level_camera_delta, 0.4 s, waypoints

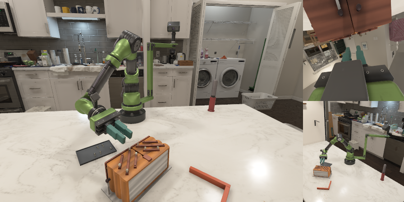R -83 261 407, 78 28 -56, 60 -8 80, 20. Camera 417, 0 33 94, 100 0 0

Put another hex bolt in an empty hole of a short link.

R461504553535509537501
